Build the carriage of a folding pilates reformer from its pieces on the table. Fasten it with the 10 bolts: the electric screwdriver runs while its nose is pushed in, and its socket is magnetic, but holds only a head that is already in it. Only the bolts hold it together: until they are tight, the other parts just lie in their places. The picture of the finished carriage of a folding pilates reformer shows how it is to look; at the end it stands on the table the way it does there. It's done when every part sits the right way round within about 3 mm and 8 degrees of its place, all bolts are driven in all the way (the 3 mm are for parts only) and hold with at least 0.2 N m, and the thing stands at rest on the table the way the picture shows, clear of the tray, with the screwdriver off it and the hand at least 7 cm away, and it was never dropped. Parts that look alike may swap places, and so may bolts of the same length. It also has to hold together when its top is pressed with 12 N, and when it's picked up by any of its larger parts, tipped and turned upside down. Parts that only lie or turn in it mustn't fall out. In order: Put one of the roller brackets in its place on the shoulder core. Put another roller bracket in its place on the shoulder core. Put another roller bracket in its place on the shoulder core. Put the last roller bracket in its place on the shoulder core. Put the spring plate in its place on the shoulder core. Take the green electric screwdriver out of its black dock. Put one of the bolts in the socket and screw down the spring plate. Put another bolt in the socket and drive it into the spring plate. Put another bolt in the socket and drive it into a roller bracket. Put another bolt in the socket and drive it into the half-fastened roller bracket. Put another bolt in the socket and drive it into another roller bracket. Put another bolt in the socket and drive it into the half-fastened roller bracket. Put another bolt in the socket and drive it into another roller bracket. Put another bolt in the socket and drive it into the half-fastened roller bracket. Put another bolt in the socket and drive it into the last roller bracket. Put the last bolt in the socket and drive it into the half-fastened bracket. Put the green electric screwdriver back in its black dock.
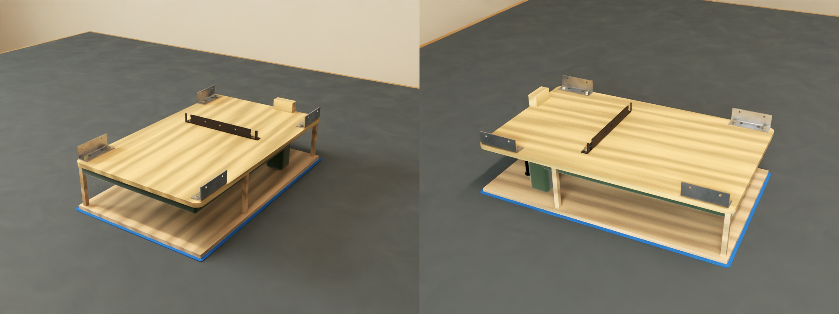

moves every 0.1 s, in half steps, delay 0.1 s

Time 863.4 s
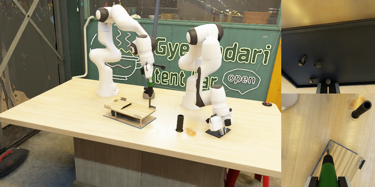C520 R523617625524597497489500401030e448520713 L632680568520595475578499563002e600540620

hold
hold
hold
hold
hold
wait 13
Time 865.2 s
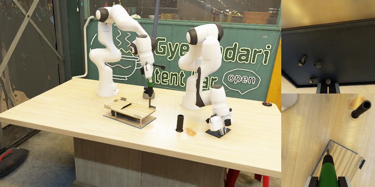C520 R523617625524597497489500401030e448520713 L632680568520595475578499563002e600540620

hold
hold
hold
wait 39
R500506500 L500498500
L500494500
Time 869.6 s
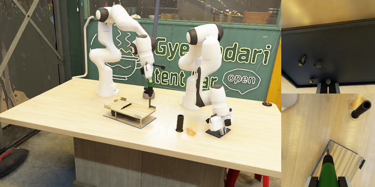C520 R523617625524597497489500401030e448520713 L632680568520595475578499563002e600540620

R500502500 L497486499
R500496500 L491476499501498502500
R497488499 L481466494501496504500
R497480497 L471458489502492506500
R495468491499500498500 L456450484503490508500
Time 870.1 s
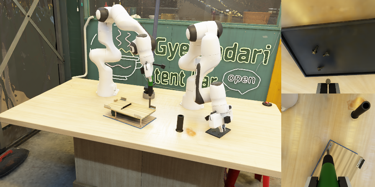C520 R522616625524597497489500401030e447519714 L629674567519595476577501564002e600536625

R489462483499500496500 L443446482504488511500e485462559
R476468470499500492500 L427446482505486513500
R466474459500500487500 L414450484505484515500
R458478447498502482500 L408456486505482515500
R450486439497502480500 L407460489505484515500
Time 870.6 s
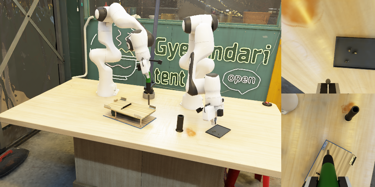C520 R518609619529596497489500401030e446519716 L613662563512597481568506573002e596526640

R441492430496502476500 L405466496507484514500
R439494426497502474500 L400472504507484514500
R437496425497502474500 L396474508507482514500
R439496426495502474500 L395472508508482516500
R439498426495502474500 L396472508508484516500
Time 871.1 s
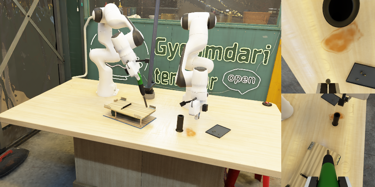C520 R502607599551586494488500401030e443520708 L585653563501599488552510585002e595523648

R437498427497502474500 L396472508507484514500
R435498426497500474500 L396476506509482514500
R437494425497500474500 L396476499509482514500
R440496428497502475500 L399480498509484514500
R447498436496502478500 L401484497509484514500
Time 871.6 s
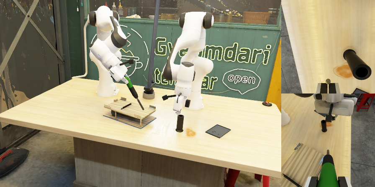C520 R486606579570571491488500401030e438525695 L557646563490599495536509593002e592522651

R461502446497502480500 L401492495511482513500
R476502456498502484500 L400498494511482513500
R487504469498500490500 L402504495509484514500e452520485
R497504480497500492500 L409512497509486512500
R502506489 L420518497508488510500
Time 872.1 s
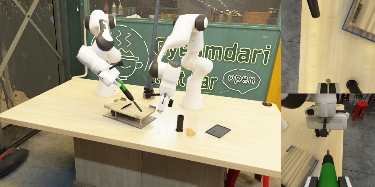C520 R478607567579561490488499401030e432532684 L531645562478598502520503598002e582526648

R505506496 L433522497505490509500
R506502498 L448522497504494505500
R504500501 L462522501501496504500
L477518500
L487512500
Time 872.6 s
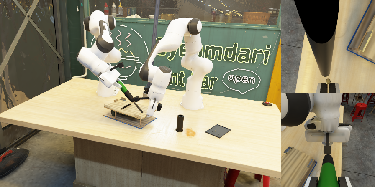C520 R479608566579560489487499401030e432533682 L517650561474596504513499599002e572532644

L496506499500500500500
hold
hold
hold
L500500500
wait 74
R500500500503504497500
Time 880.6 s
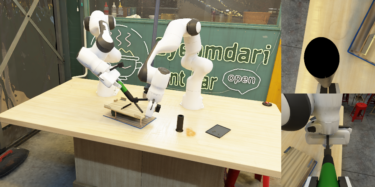C520 R479608566579560489487499401030e432533682 L515652562473596504513499599002e571533643

R503502501508508497500
R503504501512514498500
R504506501516520496500
R504508499520524497500
R504508499520526497500
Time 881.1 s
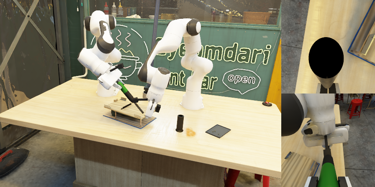C520 R480610566579559486475510404030e433532683 L515652562473596504513499599002e571533643

R504506499520526497500
R502506499522526496500
R504506499519522495500 L500498500
R504504499514518497500
R504506499508510499500
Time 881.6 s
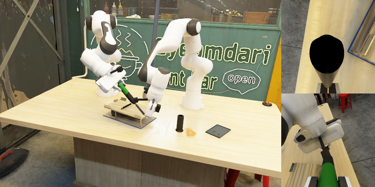C520 R481611566577560480456527414030e434532684 L515652562473596504513499599002e571533643

R503504501504504499500
R503504501502502499500
hold
R504500501
hold
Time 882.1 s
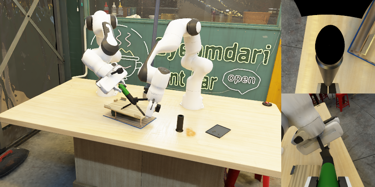C520 R482613566576561478452531418030e435532684 L515652562473596504513499599002e571533643

R503500501496494499500
R503500501491490499500
hold
R501500502502500499500
R499500503508510497500
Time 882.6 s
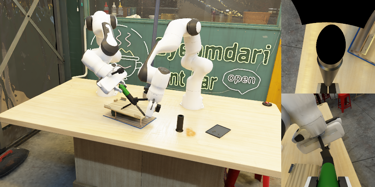C520 R482613566577561479455527415030e435532683 L515652561473596504513499599002e571533643

R498502501514514497500
R499500496512512498500
R501500496506508500500
R502498499498498501500e508500499
R503498501492490501500
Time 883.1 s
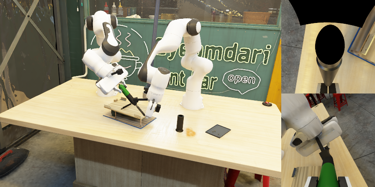C520 R482613566576562477448535422030e435532684 L515652561474596504513499599002e571533643

R503498501487486500500
R501500502487486500500
hold
R502500499502502499500
R502500499510510498500
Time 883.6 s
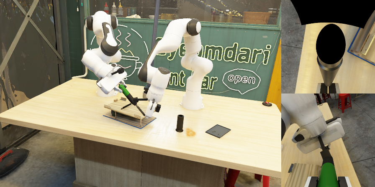C520 R482613566577560479456528415030e436532683 L515652562473596504513499599002e571533643

R502500499512516498500
R502500499509514497500
R502500499508508497500
hold
hold
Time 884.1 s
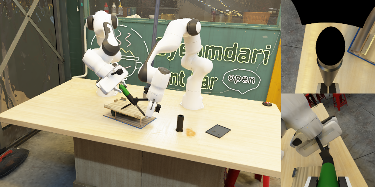C520 R482613566575562477448535423030e436531684 L515652561474596504513499599002e571533643

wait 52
L500500500500500500515
L500500500500500500508
hold
hold
hold
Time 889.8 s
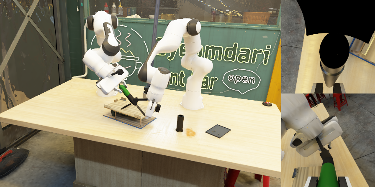C520 R482614566575561477448535422030e437532684 L515652562474596504513499599010e571533643

hold
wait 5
R497498499 L502498499
R492496503500500500500 L508496499
R487494511499502504500 L516494498
R482492521500502506500 L527492499502496499500
